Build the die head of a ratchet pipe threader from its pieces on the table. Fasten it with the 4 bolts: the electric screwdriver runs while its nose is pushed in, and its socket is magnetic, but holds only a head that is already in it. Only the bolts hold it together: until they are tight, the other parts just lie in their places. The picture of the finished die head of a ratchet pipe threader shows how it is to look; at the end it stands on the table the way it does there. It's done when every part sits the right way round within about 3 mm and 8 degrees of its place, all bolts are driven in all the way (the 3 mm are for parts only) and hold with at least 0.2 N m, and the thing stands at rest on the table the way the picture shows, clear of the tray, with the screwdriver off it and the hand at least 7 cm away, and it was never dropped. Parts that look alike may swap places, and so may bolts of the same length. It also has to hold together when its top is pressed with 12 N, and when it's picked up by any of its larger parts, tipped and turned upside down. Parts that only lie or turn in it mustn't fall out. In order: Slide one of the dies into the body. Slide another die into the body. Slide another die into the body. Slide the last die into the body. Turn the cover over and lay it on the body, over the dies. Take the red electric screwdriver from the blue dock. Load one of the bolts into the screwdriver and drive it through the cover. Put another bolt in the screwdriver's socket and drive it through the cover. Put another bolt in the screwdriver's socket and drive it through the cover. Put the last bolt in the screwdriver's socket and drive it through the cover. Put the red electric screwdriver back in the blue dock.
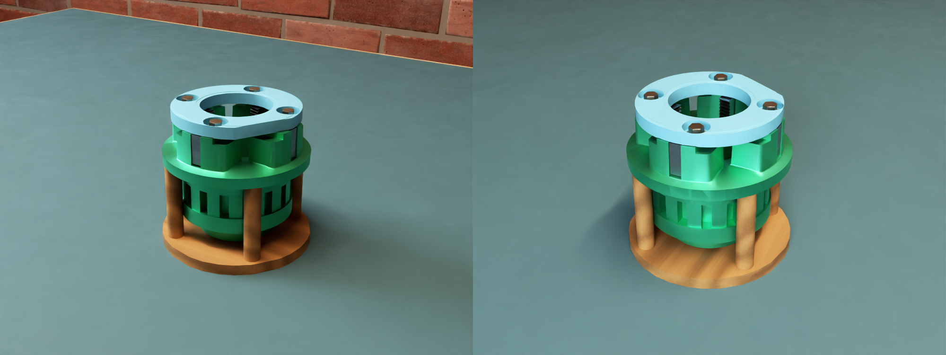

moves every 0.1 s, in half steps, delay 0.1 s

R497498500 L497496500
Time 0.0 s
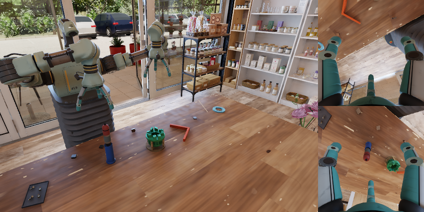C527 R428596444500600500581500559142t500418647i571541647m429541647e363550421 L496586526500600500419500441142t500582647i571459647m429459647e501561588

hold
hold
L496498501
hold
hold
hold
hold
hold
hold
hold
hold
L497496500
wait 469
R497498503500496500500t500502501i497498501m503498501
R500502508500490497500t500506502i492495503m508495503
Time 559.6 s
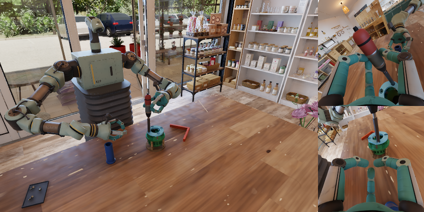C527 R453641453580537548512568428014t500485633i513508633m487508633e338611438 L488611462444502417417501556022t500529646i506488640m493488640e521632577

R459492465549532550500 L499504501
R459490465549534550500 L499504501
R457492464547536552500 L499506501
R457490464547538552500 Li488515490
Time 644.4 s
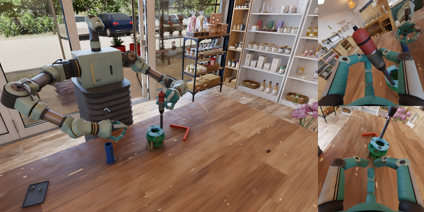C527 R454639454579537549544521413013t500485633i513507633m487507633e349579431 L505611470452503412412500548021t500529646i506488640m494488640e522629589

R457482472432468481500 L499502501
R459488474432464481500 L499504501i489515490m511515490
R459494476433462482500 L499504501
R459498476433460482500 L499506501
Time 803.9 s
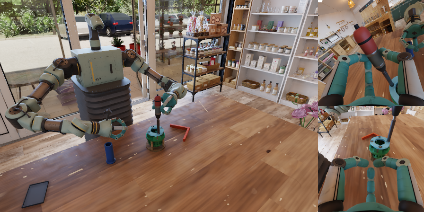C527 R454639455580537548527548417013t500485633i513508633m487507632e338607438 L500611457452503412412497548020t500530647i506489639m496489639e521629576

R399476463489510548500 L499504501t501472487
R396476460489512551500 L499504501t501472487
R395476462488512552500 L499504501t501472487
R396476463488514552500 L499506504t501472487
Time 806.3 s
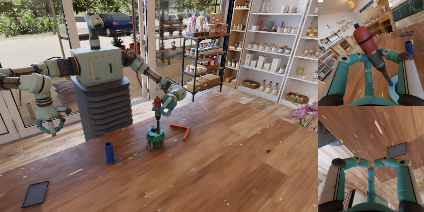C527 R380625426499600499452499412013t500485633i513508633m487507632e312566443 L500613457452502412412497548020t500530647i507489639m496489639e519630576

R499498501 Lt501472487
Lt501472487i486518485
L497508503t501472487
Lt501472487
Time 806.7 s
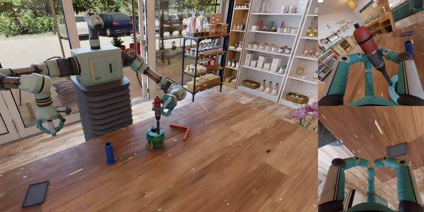C527 R380625426499600499452499412013t500485633i513508633m487507632e312566444 L500614457452502412412497548021t500530647i507489639m496489639e519630576

Lt501472487i485519485
L500510503t501472487i485519484
Lt501472487
Lt501472487i485518485
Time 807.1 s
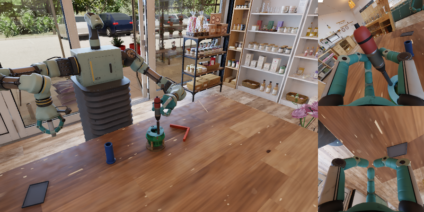C527 R380625426499600499452499412013t500485633i513508633m487507632e312566444 L500614457452502412412497548021t500529647i507489639m496489639e519630576

Lt501472487
Lt501472487
Lt501472487
Lt501472487
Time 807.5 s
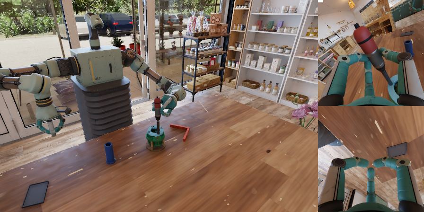C527 R380625426499600499452499412013t500485633i513508633m487507632e312566444 L500614457452502412412497548021t500529647i507489639m496489639e519631576

Lt501472487
Lt501472487
Lt501472487
Lt501472487
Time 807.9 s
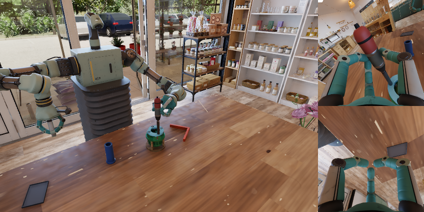C527 R380625426499600499452499412013t500485633i513508633m487507632e312566444 L500614457452502412412497548021t500529647i507489639m496489639e519631576

Lt501472487
Lt501472487
Lt501472487
Lt501472487i486518486
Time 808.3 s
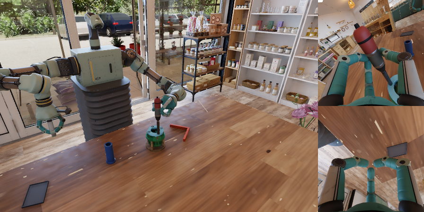C527 R380625426499600499452499412013t500485633i513508633m487507632e312566444 L500614457452502412412497548021t500530647i507489639m496489639e519631576

Lt501471486i488512492m509513492
Lt501471486i488513491m508514492
Lt501472487i487514490
Lt501472487i486514489
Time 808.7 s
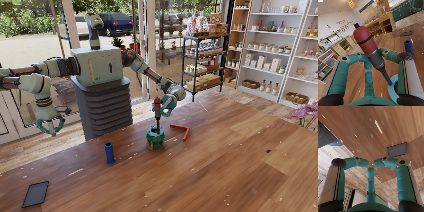C527 R380625426499600499452499412013t500485633i513508633m487507632e312566444 L500614457452502412412497548021t500529647i507489639m496488639e519631576

Lt501472487
Lt501472487
Lt501472487
Lt501472487
Lt501472487
Lt501472487
Lt501472487
Lt501472487
Lt501472487
Lt501472487
Lt501472487
Lt501472487
Lt501472487
Lt501472487
Lt501472487
Lt501472487
Lt501472487
Lt501472487
Lt501472487
Lt501472487
Lt501472487
Lt501472487
Lt501472487
Lt501472487
Lt501472487
Lt501472487
Lt501472487
Lt501472487i486515488
Lt501472487
Lt501472487
Lt501472487
Lt501472487
Lt501472487
Lt501472487
Lt501473487
Lt501473487
Lt501472487
Lt501472487
Lt501473487
Lt501473487
Lt501473487
Lt501473487
Lt501473488
Lt501473488
Lt501473488i485515488
Lt501473488
Lt501473488
Lt501473488
Lt501473488
Lt501473488
Lt501473487
Lt501473487
Lt501473488
Lt501473488
Lt501473487
Lt501473487
Lt501473487
Lt501473487
Lt501473487i485515487
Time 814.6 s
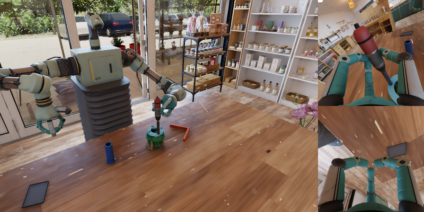C527 R380625426499600499452499412013t500485633i513508633m487507632e312566444 L500614457452502412412497548020t500529647i507489639m496489639e519631576

Lt501473488
Lt501473488
Lt501473488
Lt501473488
Lt501473488
Lt501473488
Lt501473488
Lt501473488
Lt501473488
Lt501473488
Lt501473488
Lt501473488
Lt501473488
Lt501473488
Lt501473488
Lt501473488
Lt501473488
Lt501473488
Lt501473488
Lt501473488
Lt501473488
Lt501473488
Lt501473488
Lt501473488
Lt501473488
Lt501473488
Lt501473488
Lt501473488
Lt501473488
Lt501473488
Lt501473488
Lt501473488i484515486
Lt501473488
Lt501473488
Lt501473488
Lt501473488
Lt501473488
Lt501473488
Lt501473488
Lt501473488
Lt501473488
Lt501473488
Lt501473488
Lt501473488
Lt501473488
Lt501473488
Lt501473488
Lt501473488
Lt501473488
Lt501473488
Lt501473488
Lt501473488
Lt501473488
Lt501473488
Lt501473488
Lt501473488
Lt501473488
Lt501473488
Lt501473488
Lt501473488
Lt501473488
Lt501473488
L500504503t501473488
L500502503t501473488
L500498503t501473488
L500494503t501473488
L500486503t501473488
L499478504t501473488m508514492
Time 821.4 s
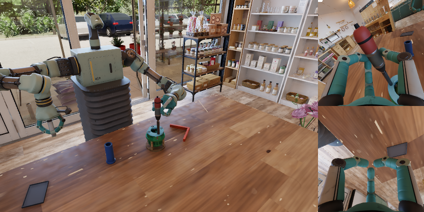C527 R380625426499600499452499412013t500485633i513508633m487507632e312566444 L500613457452502412412497548020t500529647i506489639m496489639e519630576

L493464502t501474488
L484452499t501474489i485515487
L467456491500498500500t501473488i486515487
R500498503 L450466482t501473488
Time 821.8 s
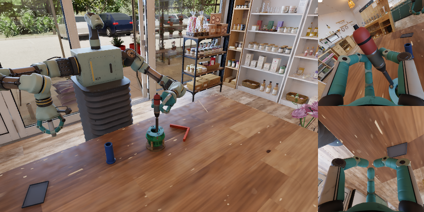C527 R380625426499600499452499412013t500485633i513508633m487507632e312566444 L498608457452503412412497548020t500529647i506489639m495489639e521627576

L429476475500496500500t501473488
L415484473t501473488
L403488470499496501500t501474488
L398490470499496501500t501474489
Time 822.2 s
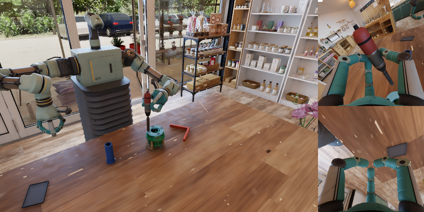C527 R380626426499600499452499412013t500485633i513508633m487507632e312566444 L486605452454503411411497546020t500529647i506489639m495489639e522625571

L396490469t501474489
L401488467501496501500t501473489m510514492
L403490467501496501500t501473488
L406490467501494501500t501473488
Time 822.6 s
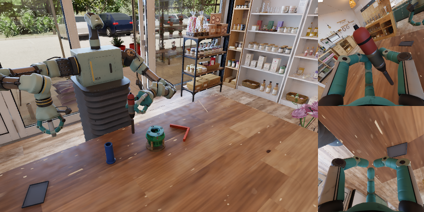C527 R380626426499600499452499412013t500485633i513508633m487507632e312566444 L467603445456503410410496544020t500530647i506489639m495489639e516629560

L406490467t501473488
L409488467500496500500t501473488
L413492469500496500500t501473488
L419496471500496500500t501473488
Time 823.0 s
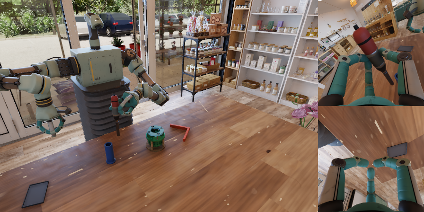C527 R380626426499600499452499412013t500485633i513508633m487507632e312566444 L450602438458503409409495542020t500529647i506489639m495489639e503636547

L436502477t501473488
L453506485500498500500t501473488
L477510495t501473488
L492508500t501473488m509514492
